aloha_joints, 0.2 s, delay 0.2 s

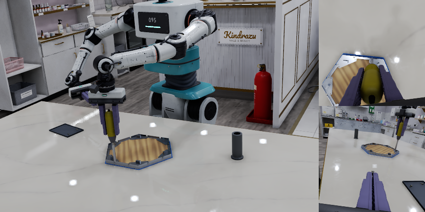R joints 33 70 -80 80 -6 64 -135, 364 -250 81, 16 96 -23, 99 -17 0, 2. L joints 80 18 -79 39 77 -88 -128, 636 235 142, 0 1 -100, 53 -85 0, 34. Torso joints 399. Base. Camera 1464 1359 721, -66 -68 -34, -70 71 -7
[1.398, 0.316, -1.370, 0.679, 1.351, -1.533, -2.233, 0.26, 0.571, 1.228, -1.393, 1.398, -0.104, 1.119, -2.358, 0.01, 0.399, 0.000, 0.000, 0.000]

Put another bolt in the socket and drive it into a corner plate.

[1.387, 0.309, -1.342, 0.665, 1.330, -1.538, -1.362, 0.19, 0.570, 1.224, -1.393, 1.393, -0.104, 1.120, -2.358, 0.00, 0.400, 0.000, 0.000, 0.000]
